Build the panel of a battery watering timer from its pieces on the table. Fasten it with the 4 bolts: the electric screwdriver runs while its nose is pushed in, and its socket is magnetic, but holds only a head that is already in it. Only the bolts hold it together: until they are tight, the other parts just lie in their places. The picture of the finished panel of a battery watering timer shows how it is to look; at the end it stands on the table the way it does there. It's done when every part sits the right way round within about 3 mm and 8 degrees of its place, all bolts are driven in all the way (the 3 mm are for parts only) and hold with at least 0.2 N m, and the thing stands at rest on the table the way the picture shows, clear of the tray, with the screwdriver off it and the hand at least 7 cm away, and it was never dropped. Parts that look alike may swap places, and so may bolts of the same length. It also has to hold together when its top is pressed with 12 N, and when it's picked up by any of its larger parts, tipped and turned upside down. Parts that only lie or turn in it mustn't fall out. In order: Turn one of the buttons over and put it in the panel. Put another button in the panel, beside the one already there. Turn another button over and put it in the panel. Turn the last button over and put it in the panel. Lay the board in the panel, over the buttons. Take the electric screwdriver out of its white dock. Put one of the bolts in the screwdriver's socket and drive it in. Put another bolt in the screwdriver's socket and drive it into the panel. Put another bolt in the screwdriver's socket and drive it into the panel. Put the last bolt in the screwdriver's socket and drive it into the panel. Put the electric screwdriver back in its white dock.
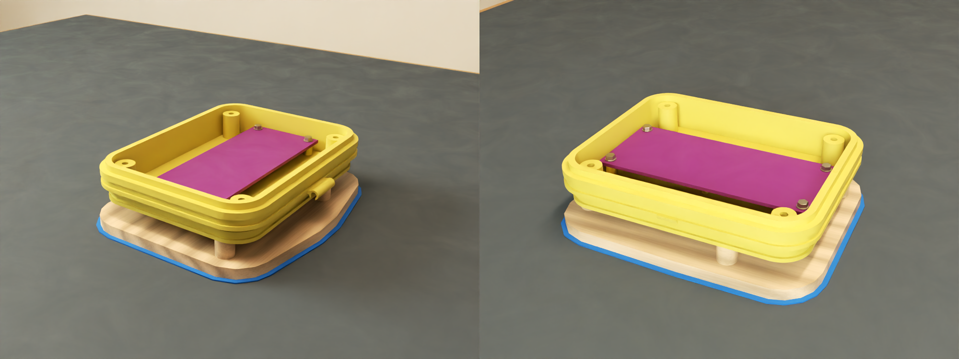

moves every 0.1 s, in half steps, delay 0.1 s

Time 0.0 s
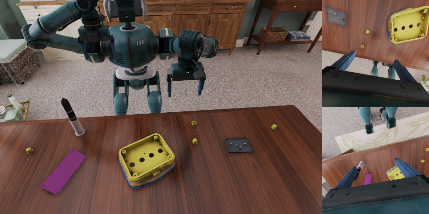C543 R434589427500600500600500508110e367568436 L523607386501600500400501491110e555585446

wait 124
R500492500 L500492500
R500478500e500478500 L500478500e500478500
R500464500e498462500 L500464500e502462500
R500452500e498448500 L500452500e502450500
R500444500e498442500 L500446500e502444500
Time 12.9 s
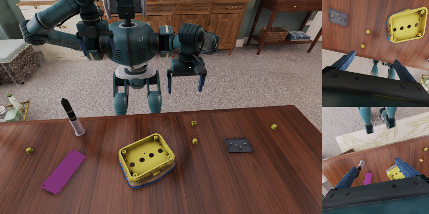C543 R434582427500600500600500508110e367561436 L523600386501600500400501491110e555578446

R500436500e500436498 L500436500e502436500
R500434500e499432496 L500432500e502432498
R500436500e497430493 L500434500e505432497
R500440500e493432491 L500440500e507438495
R500448500e494438487 L500448500e509446495
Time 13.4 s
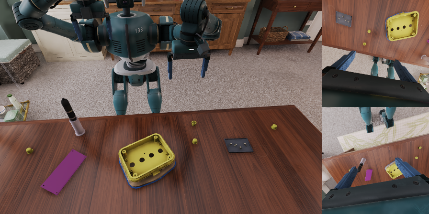C543 R434565427500600500600500508110e368545438 L523583386501600500400501491110e554561447

R500460500e492448485 L500460500e511456494
R500474500e492462485 L500476500e511472494
Re492478487 L500490498
Le507496495
L500500500
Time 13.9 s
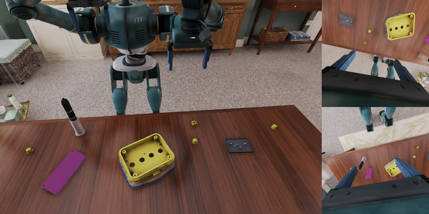C543 R434559427500600500600500508110e367538436 L523577386501600500400501491110e555554446

hold
hold
hold
hold
E500501
E498514
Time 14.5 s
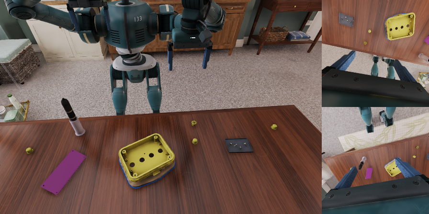C543 R434559427500600500600500508110e367538436 L523577386501600500400501491110e555555446

E494535
E491550
E492547
hold
hold
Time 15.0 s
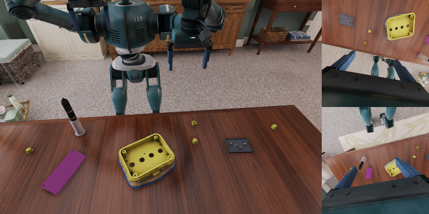C543 R434559427500600500600500508110e367538436 L523577386501600500400501491110e555555446

hold
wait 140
E499504
E494516
E490529
E490530
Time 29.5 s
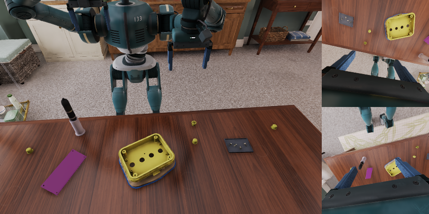C543 R434559427500600500600500508110e367538436 L523577386501600500400501491110e555555446

hold
hold
hold
hold
hold
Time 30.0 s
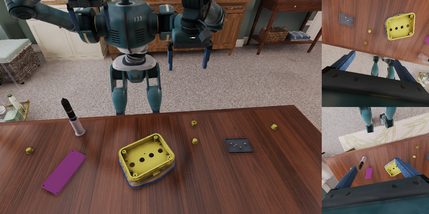C543 R434559427500600500600500508110e367538436 L523577386501600500400501491110e555555446

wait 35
B505501500
B517504500
B533508500
B546511500
B554513500
B557513500
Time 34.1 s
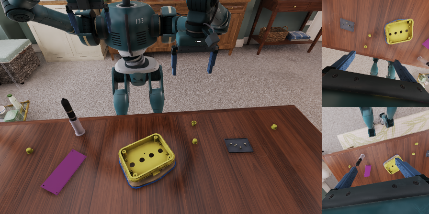C543 R439559413500600499600500508110e372538419 L528577372501600500400501491110e561555428

B555512500
B548511499
B537509499
B522505500
hold
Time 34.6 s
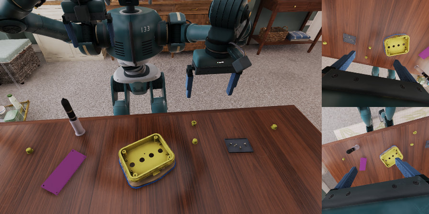C543 R446559388500600500600500508110e379538397 L535577346501600500400501491110e568555406

hold
hold
hold
hold
hold
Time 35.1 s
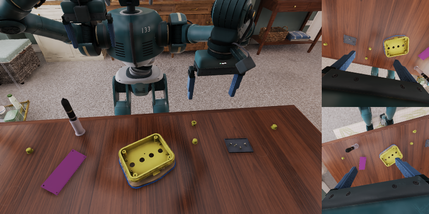C543 R446559388500600500600500508110e379538397 L535577347501600500400501491110e568555406

hold
hold
hold
hold
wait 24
L502502500500500500460
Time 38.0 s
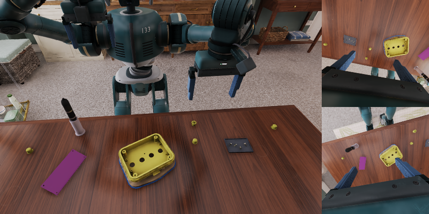C543 R446559388500600500600500508110e379538397 L535577346501600500400501491110e568555406

L510506505500500500460
L523516512500500500460e525500518
L542530522500500500463e543498536
L560542529e554498551
L573550534e559502559
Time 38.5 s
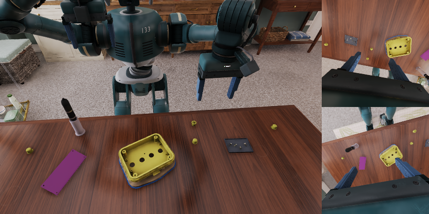C543 R446559388500600500600500508110e379538397 L542581350502600500400502491072e576555413

L579554537
L581556539
L581560537
L581558537e543530560
L583556537
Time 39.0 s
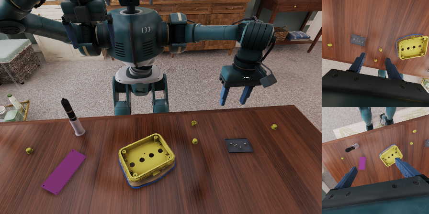C543 R446559388500600500600500508110e379538397 L563596359501600500400501492058e590562429

L583556539
L581556539
L581558539
L583556539
L581554539
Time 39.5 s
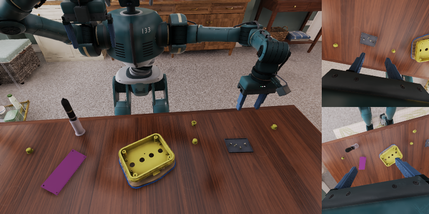C543 R446559388500600500600500508110e379538397 L584611370501600500400501492058e598570444

L581554539
L579556539
L581556539
L581556537
L581558537
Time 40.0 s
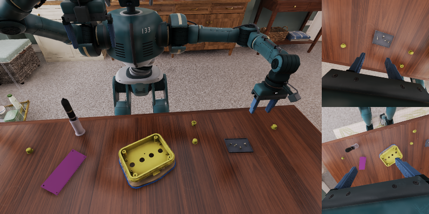C543 R446559388500600500600500508110e379538397 L605626380501600500400501492058e600575456

L581558539
L583558539
L583558539
L583558539
L581558537
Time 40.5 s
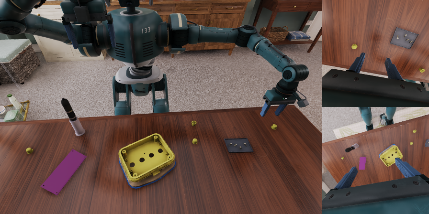C543 R446559388500600500600500508110e379538397 L627642390501600501400501492058e601578460

L575556534
L564556529e498504478
L548554522
L531552515
L517548507
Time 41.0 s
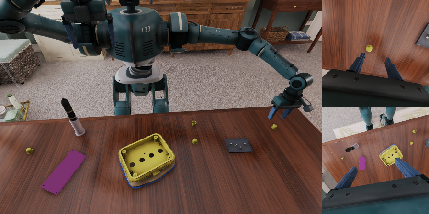C543 R446559388500600500600500508110e379537397 L644656398500600501400500492058e600580454

L508534503
L502520500
hold
hold
hold
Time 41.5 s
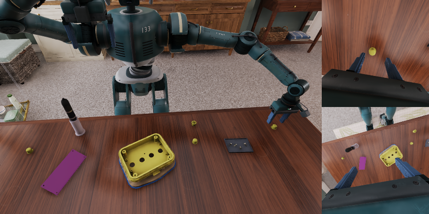C543 R446559388500600500600500508110e379537397 L645663399501600501400501492058e600582452

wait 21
L500500500500500500482
L502504500
L504510498
L508518497
L512524497
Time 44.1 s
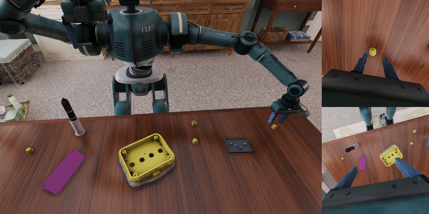C543 R446559388500600500600500508110e379537397 L646664398501600501400501492040e599583450

L512530499
L508530499
L504524498
L502516500
L502508500
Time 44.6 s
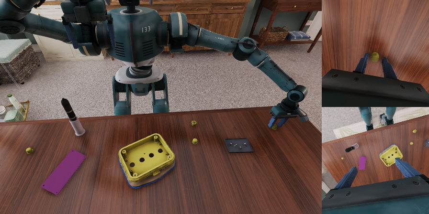C543 R446559388500600500600500508110e379537397 L648671398501600501400501492040e597588445

hold
hold
L498500500500500500475
hold
hold
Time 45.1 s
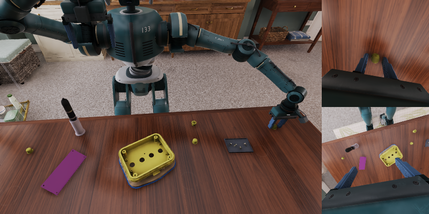C543 R446559388500600500600500508110e379537397 L648672398501600501400501492032e597588445

hold
hold
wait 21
R500500500500500500460
R502504498500504496460 L500492500
R506508495501510490460e485502509 L500484500
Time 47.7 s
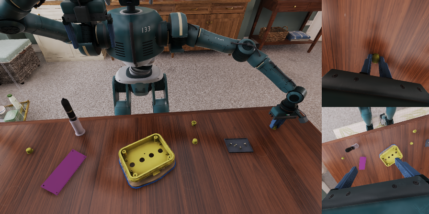C543 R447559388501600500600499507100e379538397 L648671398501600501400501492021e597588445

R511516491504520480460e471504516 L492468499500500502500
R517524487506530470460 L478456498500500506500
R521530484509536463461 L456448492499500512500
R522532480511538461500 L435450489499500518500
R522532480515540461500 L415454483498500524500
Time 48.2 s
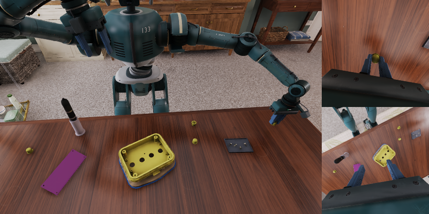C543 R451565384528596502594473480055e369544399 L640660397493600500401493492021e600582453

R522530480517540459500 L401456480498500528500
R522530480521538460500 L393456479498500530500
R522528480523536460500 L391456481500500530500
R522528480527534460500 L393456481500500530500
R520528480529532460500 L391456481498500530500
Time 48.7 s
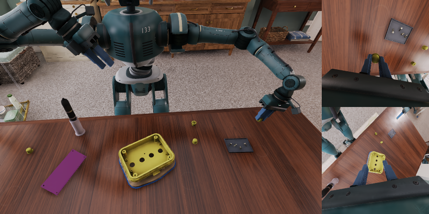C543 R457573378561579505567452443043e358558402 L613649392469595498405469492021e601579459

R518528479531530460500 L391454481498500530500
R518526481533528461500 L391452481498500530500
R520526482535526461500 L393454481498500530500
R520526480537522461500 L393454481498500530500
R518526479539520461500 L393454481498500530500
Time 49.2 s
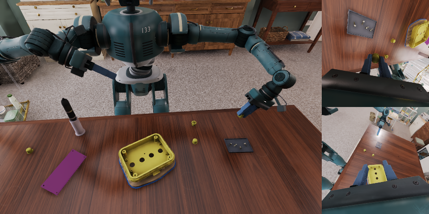C543 R462580373586550507532457416043e351572406 L585637387446584496416446493021e601578462

R516524477539518463500 L393454479498500530500e499492492
R516524479541514463500 L393454479498500530500
R516524479543512461500 L395452479498500530500
R520524482541508463500 L397454482498500530500
R521520484535506469500 L397452480498500530500
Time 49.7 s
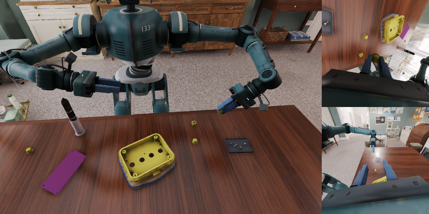C543 R466587368599515508510486402043e351587408 L557624382426567494433426494021e601577459

R527514490526504476500 L397452480498500530500e498498478
R533510495519502484500 L395452481498500530500
R528506498511500491500 L397450482498500530500
R520504500504500496500 L395450481498500530500e495500465
R510500501 L397450482498500528500
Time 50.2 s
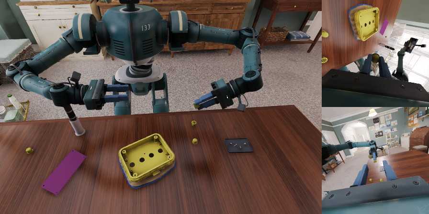C543 R473589366600500508508500400043e356595405 L529612376411545494455411496021e600578451

R504500502 L399450482498498528500
L401454482498498528500
L399454480498500530500
L401452480496500530500e480542446
L401452480496500528500e474556446
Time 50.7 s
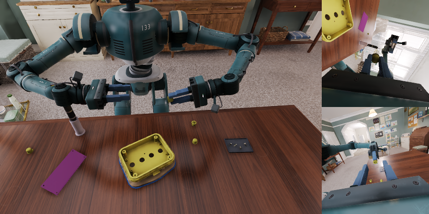C543 R474590367600500508508500400043e356596405 L503599371402521493479402498021e596583439

L405454482498500526500e468562445
Re498492498 L409456484498500524500e462560447
L421468487499498518500e460558455
L433478490499498514500e461550463
L454488494
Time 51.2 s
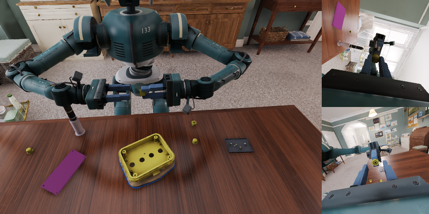C543 R474589367600500507507500400043e356595404 L480590368400502493498400500021e586598426

L472498496e483522485
L488500499
hold
L500498500
hold
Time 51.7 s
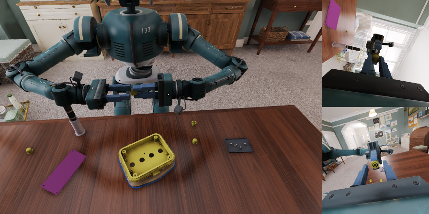C543 R474589367600500508508500400043e356595404 L476589367400501492499400500021e584600424

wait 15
R502500500 L500500500498500500500
R504500500502500500500 L500500500496500500500
R506502500504500500500 L500500500494500500500e494514502
R508502501506500500500 L500500500494500500500
R510502501506500500500
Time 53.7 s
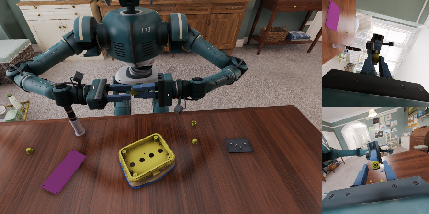C543 R475590367600500507507502400043e356595404 L476589367400502492498400503021e583602424

hold
R504500502502500500500
R502500502502500500477
hold
hold
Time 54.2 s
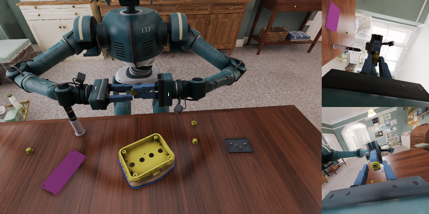C543 R476590367600500508508505400033e357595403 L476589367400502492498400504021e583602424

hold
hold
hold
R500500500498500500494
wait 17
L500500500500500500514
hold
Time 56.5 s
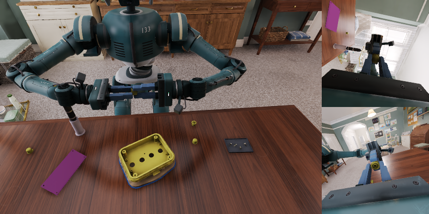C543 R476590367600500507507504400025e357595403 L476589367400502492498400505021e583602424

hold
hold
R498502498500500502500 L504500500
R494506496500500504500 L510500501e501512508
R491516491495500512500 L524504504500500498500
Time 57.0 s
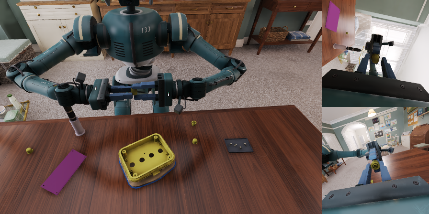C543 R476590367600501508507504400025e357595403 L477589367400502492498400505035e583603425

R489530487490498521500 L539512509501500492500
R489546483485498533500 L553526516501500484523
R492560477482498543500 L560544523504500472500
R496568476480496549500 L566562531505500462500
R496570472480494553500 L569576538506500452500
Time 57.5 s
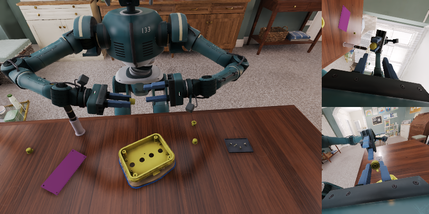C543 R473601362596528507509494401025e358585399 L489596371402517492483402502051e591597435

R496572472480492553500 L569584544506500446500
R496572472480490553500 L571586544505500442500
R496572472480488553500e553446462 L570588546505500442500
R494570471482488553500 L572586546507500444500e515472537
R494570471484486553500 L574584546507500444500
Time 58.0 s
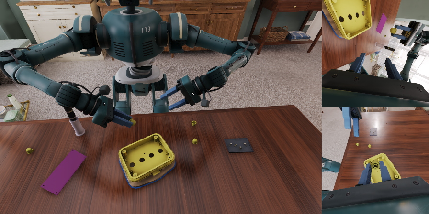C543 R472620355571570506524484404025e370572390 L508618383422562493438421498058e598586447

R492572471483486555500e577466466 L577586544507498442500
R492564471486484553500 L577578542505498442500
R490564471488484553500 L576580546505500442500
R490562471490484551500 L575578544507500444500
R492562473490484549500 L573578542507498444500
